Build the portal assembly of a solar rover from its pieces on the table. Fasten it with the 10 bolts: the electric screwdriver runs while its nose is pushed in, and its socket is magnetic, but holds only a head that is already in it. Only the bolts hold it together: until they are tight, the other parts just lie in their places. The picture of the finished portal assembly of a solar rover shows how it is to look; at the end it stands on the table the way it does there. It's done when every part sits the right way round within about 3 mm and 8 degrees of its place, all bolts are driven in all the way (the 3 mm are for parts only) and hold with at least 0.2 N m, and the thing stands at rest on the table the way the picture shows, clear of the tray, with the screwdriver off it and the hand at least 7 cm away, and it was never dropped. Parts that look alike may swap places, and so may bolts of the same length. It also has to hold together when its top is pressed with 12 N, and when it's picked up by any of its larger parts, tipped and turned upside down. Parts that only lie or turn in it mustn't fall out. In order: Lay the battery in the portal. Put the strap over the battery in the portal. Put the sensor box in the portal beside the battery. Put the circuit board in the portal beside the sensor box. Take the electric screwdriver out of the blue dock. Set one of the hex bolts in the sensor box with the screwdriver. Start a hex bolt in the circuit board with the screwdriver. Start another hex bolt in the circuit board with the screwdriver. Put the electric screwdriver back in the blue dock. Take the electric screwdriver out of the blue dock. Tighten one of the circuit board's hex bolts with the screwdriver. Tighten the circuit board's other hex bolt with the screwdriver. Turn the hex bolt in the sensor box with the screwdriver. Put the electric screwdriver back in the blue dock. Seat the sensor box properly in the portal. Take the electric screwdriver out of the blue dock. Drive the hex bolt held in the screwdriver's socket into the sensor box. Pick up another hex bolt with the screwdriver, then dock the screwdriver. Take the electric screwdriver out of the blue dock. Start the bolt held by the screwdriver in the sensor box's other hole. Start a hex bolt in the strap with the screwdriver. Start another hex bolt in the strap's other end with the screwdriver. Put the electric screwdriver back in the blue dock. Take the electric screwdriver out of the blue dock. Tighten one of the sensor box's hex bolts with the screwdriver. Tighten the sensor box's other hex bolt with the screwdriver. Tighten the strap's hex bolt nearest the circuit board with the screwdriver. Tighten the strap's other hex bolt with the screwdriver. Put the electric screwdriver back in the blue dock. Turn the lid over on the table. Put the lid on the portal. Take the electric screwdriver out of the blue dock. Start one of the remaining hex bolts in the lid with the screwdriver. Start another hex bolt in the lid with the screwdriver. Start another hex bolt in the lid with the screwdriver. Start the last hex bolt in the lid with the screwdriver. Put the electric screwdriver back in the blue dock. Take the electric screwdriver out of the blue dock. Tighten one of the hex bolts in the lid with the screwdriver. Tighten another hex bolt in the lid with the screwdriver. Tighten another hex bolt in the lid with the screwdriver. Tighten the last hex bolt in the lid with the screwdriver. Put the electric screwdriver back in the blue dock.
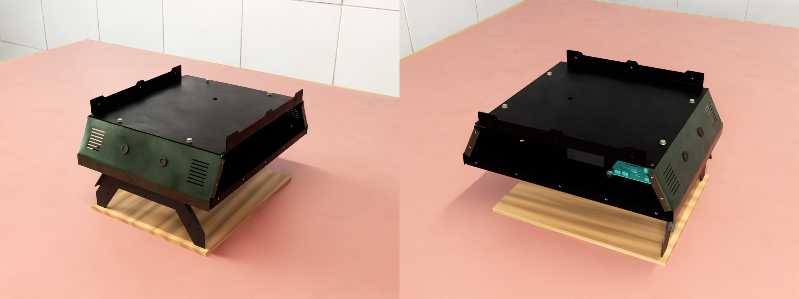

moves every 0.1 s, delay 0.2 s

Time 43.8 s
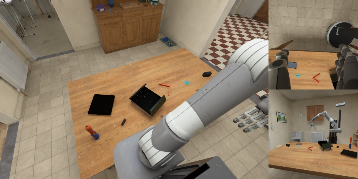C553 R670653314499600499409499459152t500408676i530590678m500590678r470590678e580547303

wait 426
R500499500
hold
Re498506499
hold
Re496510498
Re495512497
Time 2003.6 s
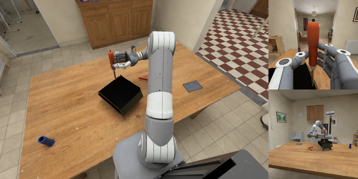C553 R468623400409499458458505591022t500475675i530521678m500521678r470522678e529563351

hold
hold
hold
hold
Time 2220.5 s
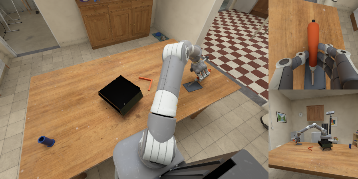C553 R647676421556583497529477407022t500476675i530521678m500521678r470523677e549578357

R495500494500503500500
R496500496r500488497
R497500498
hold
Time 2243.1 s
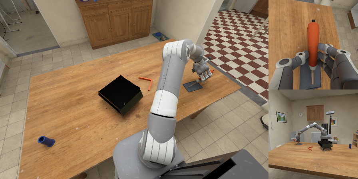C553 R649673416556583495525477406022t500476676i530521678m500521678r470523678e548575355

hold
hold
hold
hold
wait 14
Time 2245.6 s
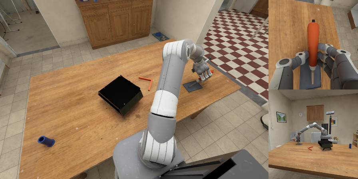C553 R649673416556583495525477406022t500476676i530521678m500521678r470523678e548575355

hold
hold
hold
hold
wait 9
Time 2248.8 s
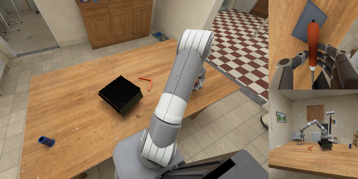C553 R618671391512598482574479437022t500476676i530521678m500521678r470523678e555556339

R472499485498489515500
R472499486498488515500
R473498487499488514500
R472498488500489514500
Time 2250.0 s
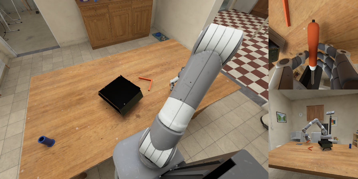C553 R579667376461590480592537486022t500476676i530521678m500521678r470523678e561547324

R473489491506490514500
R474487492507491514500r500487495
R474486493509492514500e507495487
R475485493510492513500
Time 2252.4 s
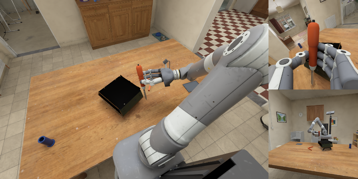C553 R516627365402520501510541591022t500476676i530521678m500521678r470523678e569539300

R487487497515501509500
R488487497515501509500
R489489498515502509500
R492498499511501507500
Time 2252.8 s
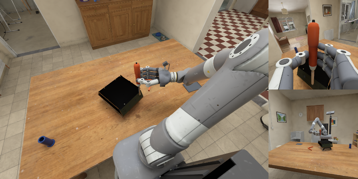C553 R510621364400506507508519598022t500476676i530521678m500521678r470523678e571540298

R496508499506500504500
R499513499503501502500
R499513499
R499508500
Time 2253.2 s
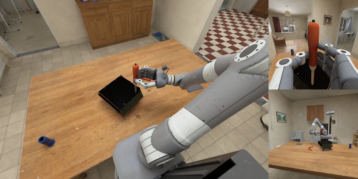C553 R507622364400496508508505600022t500476676i530521678m500521678r470523678e577544299

hold
hold
R500499499
hold
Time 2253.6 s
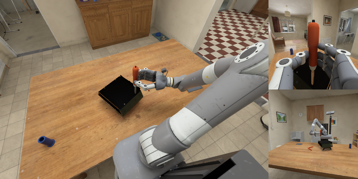C553 R507625364400496509509505600022t500476676i530521678m500521678r470523678e580546301

hold
hold
hold
hold
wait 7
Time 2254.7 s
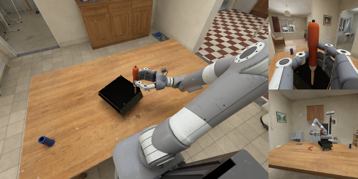C553 R507625364400496509509505599022t500476676i530521678m500521678r470523678e580546300

hold
hold
hold
hold
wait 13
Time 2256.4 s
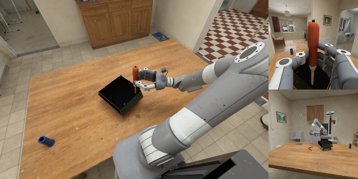C553 R507625364400496509509505599022t500476676i530521678m500521678r470523678e580546300

hold
hold
hold
hold
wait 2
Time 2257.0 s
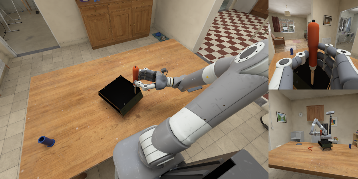C553 R507625364400496509509505599022t500476676i530521678m500521678r470523678e580546300

hold
hold
hold
hold
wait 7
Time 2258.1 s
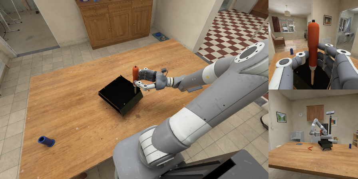C553 R507625364400496509509505599022t500476676i530521678m500521678r470523678e580546300

hold
hold
R501500500
R503501501
R504502502500500501500
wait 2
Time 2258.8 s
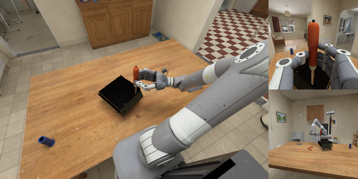C553 R508625364400496509509505599022t500476676i530521678m500521678r470523678e581547301

hold
hold
hold
hold
hold
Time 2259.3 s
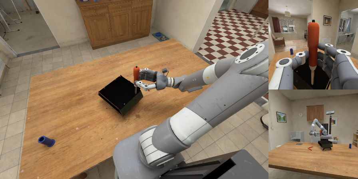C553 R508625364401495509509505600022t500476676i530521678m500521678r470523678e582548301

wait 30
R500501500
R499504502
R498505502
hold
R500501500
hold
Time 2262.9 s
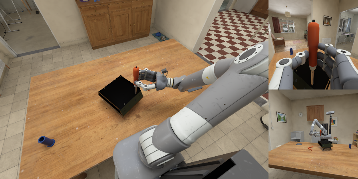C553 R508627365401495509509505600022t500476676i530521678m500521678r470522678e582549302

hold
R500501499
hold
hold
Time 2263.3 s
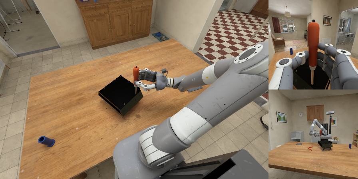C553 R508627365401495509509505599022t500476676i530521678m500521678r470522678e582549302

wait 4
R500499500
R501497499
R501496499501500499500
hold
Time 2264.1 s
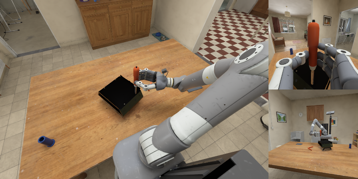C553 R508626365401495509509505600022t500476676i530521678m500521678r470522678e582548302

hold
hold
hold
hold
hold
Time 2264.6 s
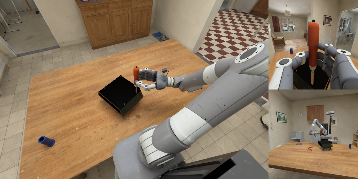C553 R508626365400496509509504600022t500476676i530521678m500521678r470522678e581547301

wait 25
R500499499
R499499498
hold
hold
hold
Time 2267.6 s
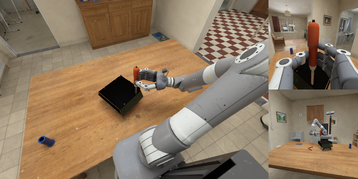C553 R508625364400496509509504600022t500476676i530521678m500521678r470522678e581547301

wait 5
R499501500
R497504500
R496504500
hold
R500499500
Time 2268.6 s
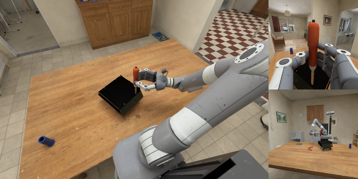C553 R507626364400496509509504600022t500476676i530521678m500521678r470522678e582548302

R502499500
R502499500
hold
hold
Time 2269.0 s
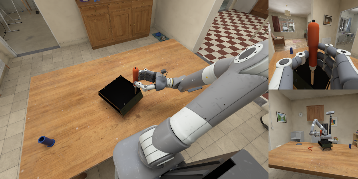C553 R507627364400496509509504600022t500476676i530521678m500521678r470522678e582548302

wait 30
R500501500
R500502500
R500502500
R500502500
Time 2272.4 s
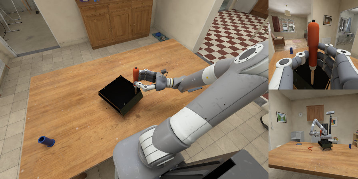C553 R508627364400496509509504600022t500476676i530521678m500521678r470522678e582548302

R500502500
R501502500
hold
hold
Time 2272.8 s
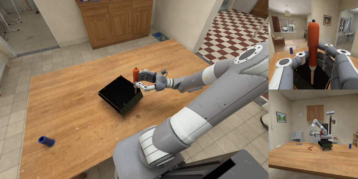C553 R508628365400496509509504600022t500476676i530521678m500521678r470522678e583549303

hold
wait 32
R499502500
R499503500
hold
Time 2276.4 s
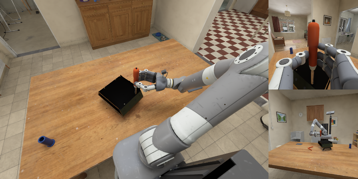C553 R508628365400496509509504600022t500476676i530521678m500521678r470522678e583549303

hold
hold
hold
hold
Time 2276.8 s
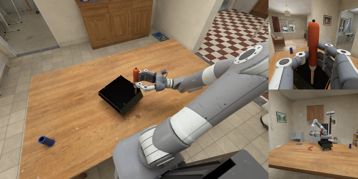C553 R508628365400496509509504600022t500476676i530521678m500521678r470522678e583549303

hold
hold
hold
hold
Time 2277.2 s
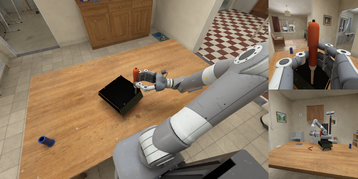C553 R508628365400496509509504600022t500476676i530521678m500521678r470522678e583549303

hold
hold
hold
hold
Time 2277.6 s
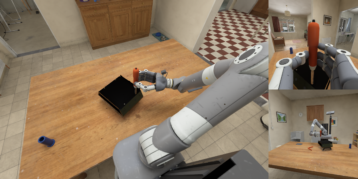C553 R508628365400496509509504600022t500476676i530521678m500521678r470522678e583549303

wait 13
Rr500488496
hold
hold
hold
hold
hold
hold
hold
hold
hold
hold
hold
R500502500
hold
R500502500
hold
hold
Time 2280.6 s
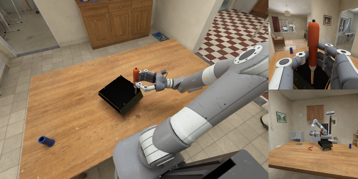C553 R508628365400496509509504600022t500476676i530521678m500521678r470522678e583550303

hold
hold
hold
hold
